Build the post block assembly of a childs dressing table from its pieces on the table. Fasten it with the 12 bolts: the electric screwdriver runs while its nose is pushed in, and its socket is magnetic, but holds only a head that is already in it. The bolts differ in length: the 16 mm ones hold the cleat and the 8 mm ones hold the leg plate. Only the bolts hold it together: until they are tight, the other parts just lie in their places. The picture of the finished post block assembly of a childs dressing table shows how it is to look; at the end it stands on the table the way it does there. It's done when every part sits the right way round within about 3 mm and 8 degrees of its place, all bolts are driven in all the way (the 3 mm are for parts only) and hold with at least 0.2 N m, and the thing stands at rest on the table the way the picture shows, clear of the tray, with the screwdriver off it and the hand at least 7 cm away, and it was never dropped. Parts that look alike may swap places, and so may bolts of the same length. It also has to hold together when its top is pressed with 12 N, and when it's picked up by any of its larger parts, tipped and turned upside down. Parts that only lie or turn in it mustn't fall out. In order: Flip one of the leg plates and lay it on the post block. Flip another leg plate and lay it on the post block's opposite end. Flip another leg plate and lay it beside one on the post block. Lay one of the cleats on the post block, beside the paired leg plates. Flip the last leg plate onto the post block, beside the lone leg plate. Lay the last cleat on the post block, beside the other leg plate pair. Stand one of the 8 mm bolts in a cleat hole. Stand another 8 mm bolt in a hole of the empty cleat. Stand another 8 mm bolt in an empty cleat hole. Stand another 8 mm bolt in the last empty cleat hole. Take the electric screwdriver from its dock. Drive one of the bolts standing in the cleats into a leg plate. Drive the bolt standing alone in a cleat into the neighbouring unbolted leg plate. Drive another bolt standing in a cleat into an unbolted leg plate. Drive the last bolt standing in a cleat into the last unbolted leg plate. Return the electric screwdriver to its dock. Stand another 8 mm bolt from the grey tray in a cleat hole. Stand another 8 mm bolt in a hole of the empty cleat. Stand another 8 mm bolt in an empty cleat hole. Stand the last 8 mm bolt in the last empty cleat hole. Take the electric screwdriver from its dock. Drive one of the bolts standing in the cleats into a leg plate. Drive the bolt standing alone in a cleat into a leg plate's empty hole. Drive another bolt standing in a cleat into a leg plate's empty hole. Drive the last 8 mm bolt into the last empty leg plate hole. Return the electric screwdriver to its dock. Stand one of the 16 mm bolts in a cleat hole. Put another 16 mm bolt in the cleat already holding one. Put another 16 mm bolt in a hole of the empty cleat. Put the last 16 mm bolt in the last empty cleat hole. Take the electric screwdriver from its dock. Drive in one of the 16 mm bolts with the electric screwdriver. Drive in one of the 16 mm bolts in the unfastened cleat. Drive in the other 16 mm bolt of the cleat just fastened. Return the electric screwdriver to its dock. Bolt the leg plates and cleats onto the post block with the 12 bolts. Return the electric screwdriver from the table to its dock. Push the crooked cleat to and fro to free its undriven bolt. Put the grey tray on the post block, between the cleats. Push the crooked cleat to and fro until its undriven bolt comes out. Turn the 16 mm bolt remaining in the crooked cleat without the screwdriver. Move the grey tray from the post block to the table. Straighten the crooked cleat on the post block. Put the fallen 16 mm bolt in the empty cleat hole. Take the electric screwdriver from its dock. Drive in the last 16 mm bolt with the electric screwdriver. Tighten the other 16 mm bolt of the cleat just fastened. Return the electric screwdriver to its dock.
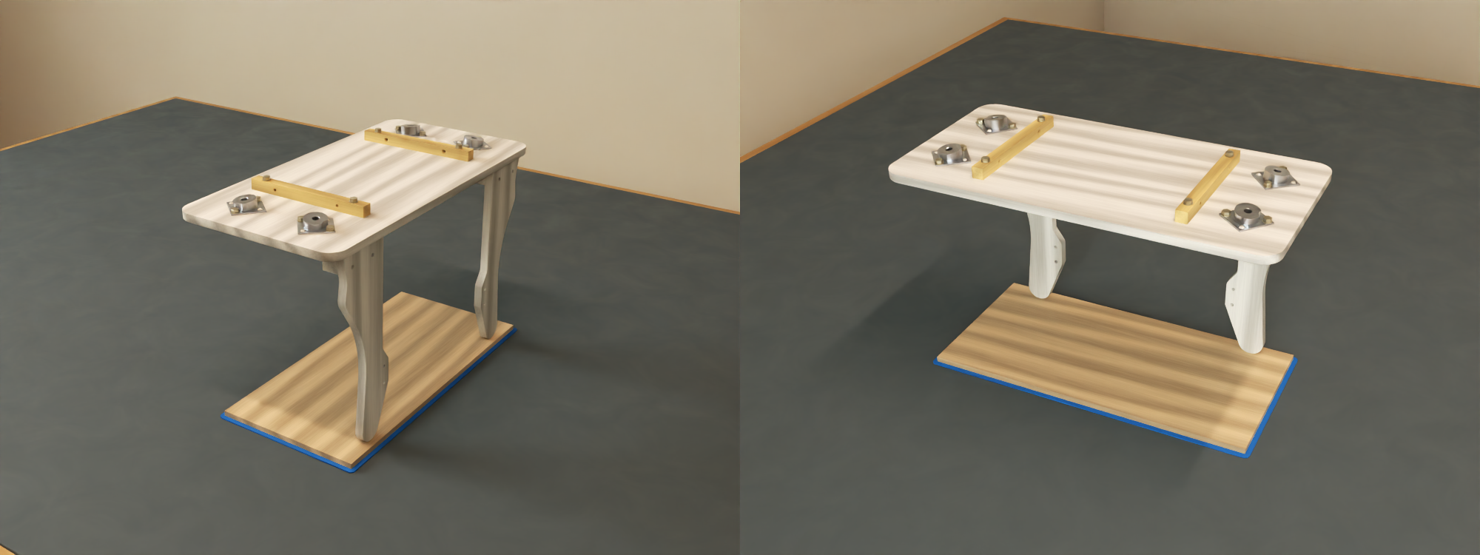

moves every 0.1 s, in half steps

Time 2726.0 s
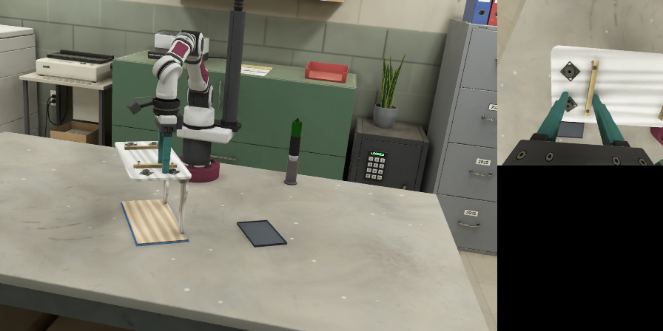C519 R454618582500600500466500594046

hold
hold
hold
hold
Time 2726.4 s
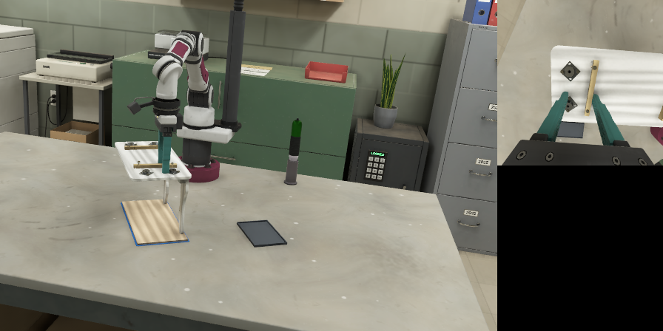C519 R454618582500600500466500594046

hold
hold
hold
hold
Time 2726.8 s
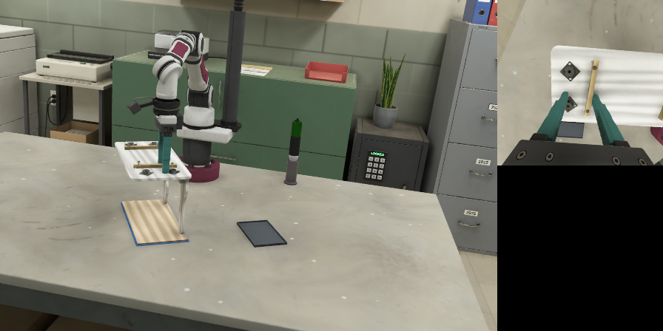C519 R454618582500600500466500594046

hold
hold
hold
hold
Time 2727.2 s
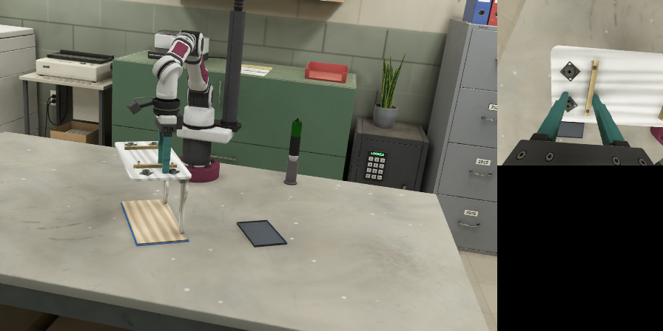C519 R454618582500600500466500594046

hold
hold
hold
hold
hold
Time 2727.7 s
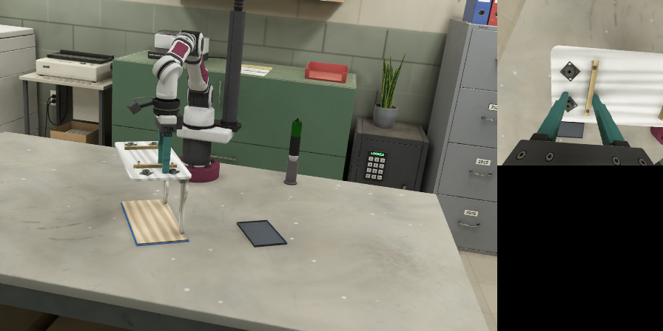C519 R454618582500600500466500594046

hold
hold
hold
hold
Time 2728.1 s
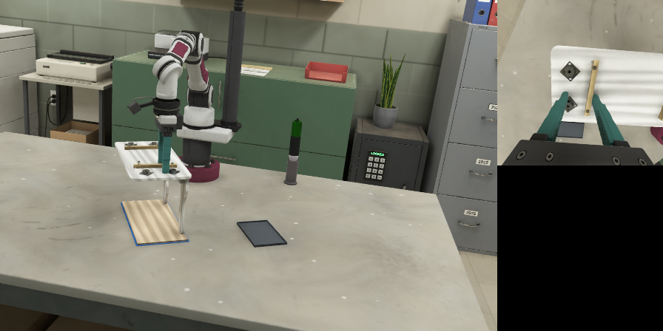C519 R454618582500600500466500594046

hold
hold
hold
hold
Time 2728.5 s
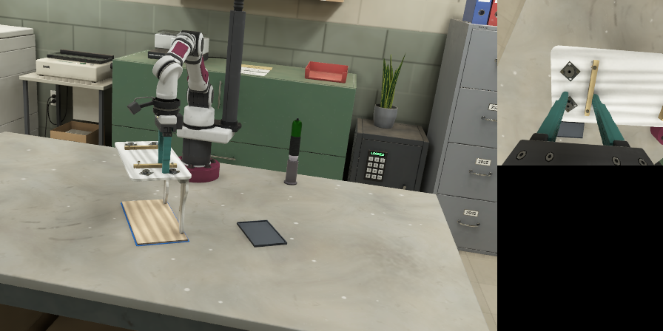C519 R454618582500600500466500594046

hold
hold
hold
hold
hold
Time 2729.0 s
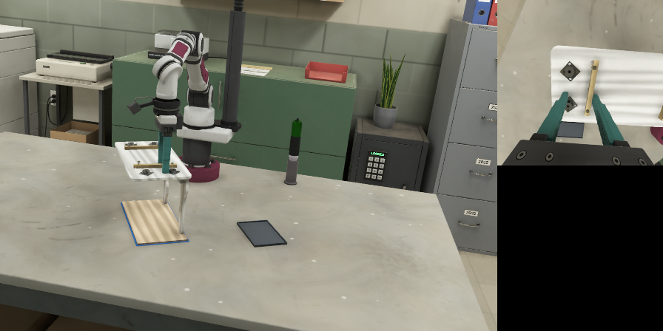C519 R454618582500600500467500594046

hold
hold
hold
hold
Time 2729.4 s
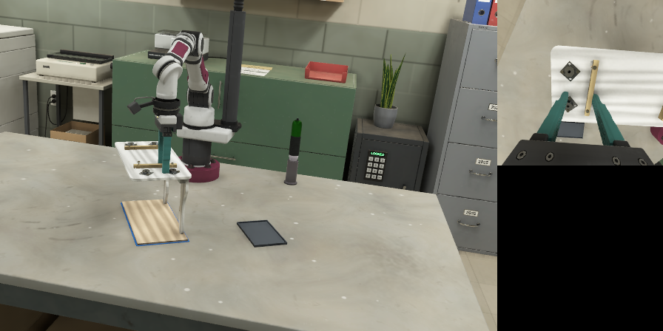C519 R454618582500600500467500594046

hold
hold
hold
hold
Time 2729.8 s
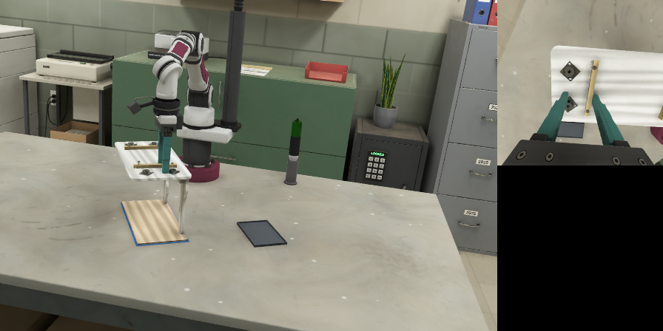C519 R454618582500600500467500594046

hold
hold
hold
hold
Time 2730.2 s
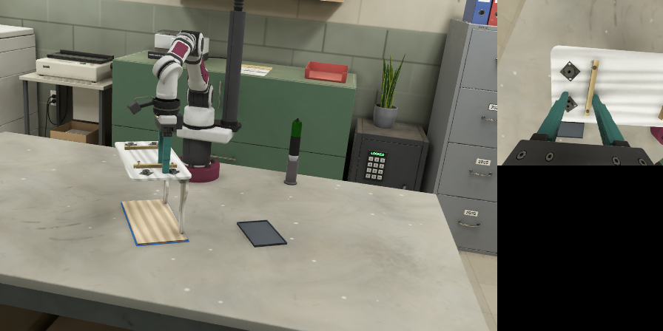C519 R454618582500600500467500594046

hold
hold
hold
hold
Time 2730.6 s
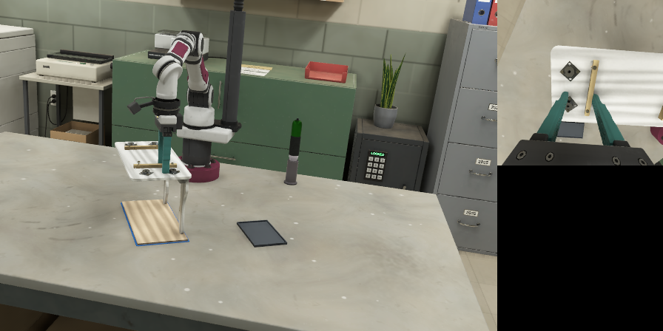C519 R454618582500600500467500594046

hold
hold
hold
hold
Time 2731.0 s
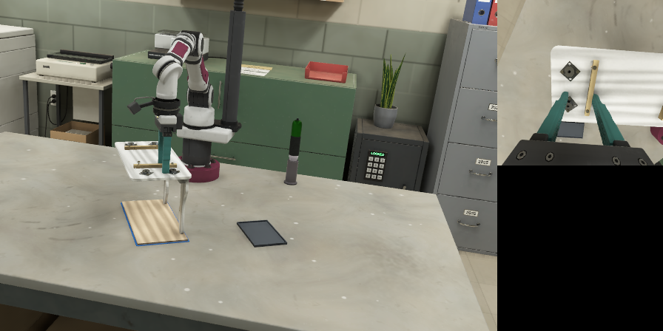C519 R454618582500600500467500594046

hold
hold
hold
hold
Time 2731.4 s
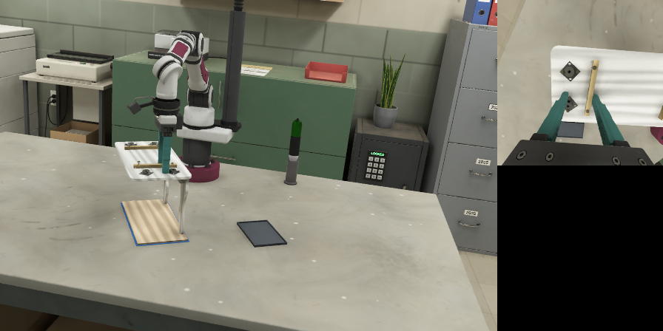C519 R454618582500600500467500594046

hold
hold
hold
hold
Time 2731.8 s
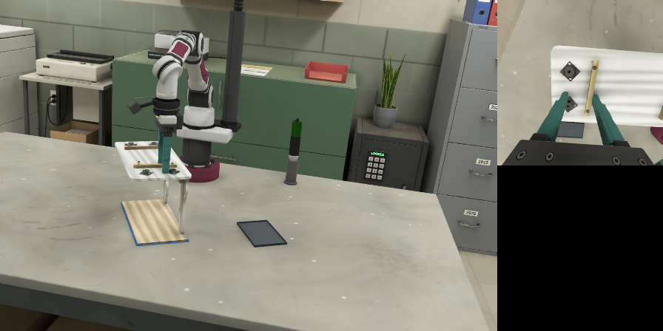C519 R454618582500600500467500594046

R500502503501496502500
hold
hold
hold
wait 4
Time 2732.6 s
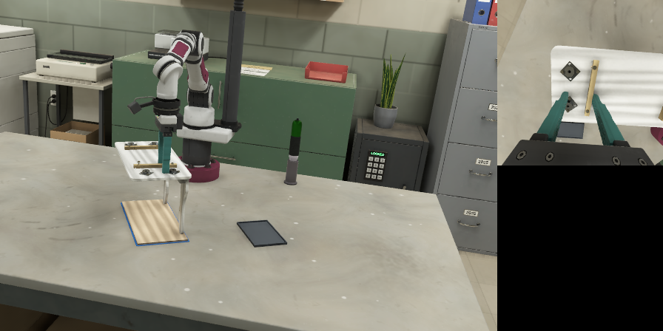C519 R454618582499600500466500594046

hold
hold
hold
hold
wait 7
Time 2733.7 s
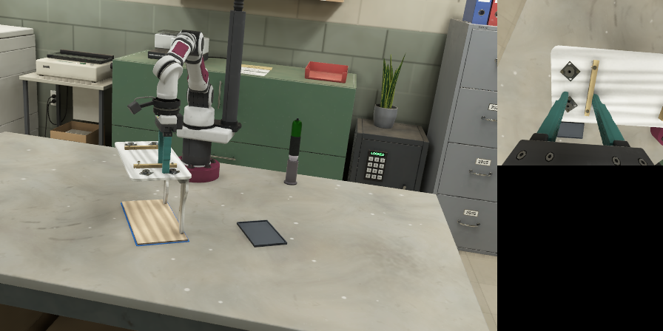C519 R454618582499600500466500594046

hold
hold
hold
hold
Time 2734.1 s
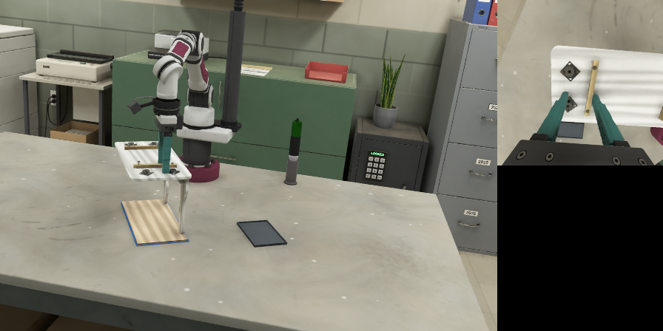C519 R454618582499600500466500594046

hold
hold
hold
hold
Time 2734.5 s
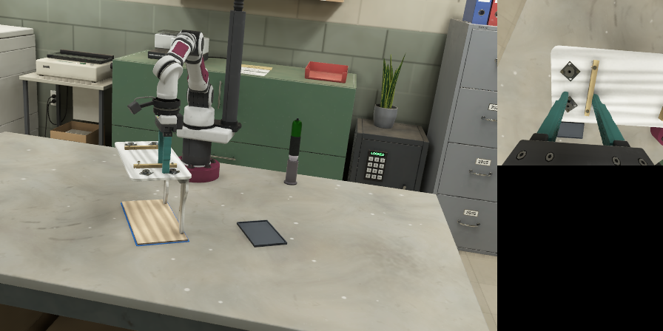C519 R454618582499600500466500594046

hold
hold
hold
hold
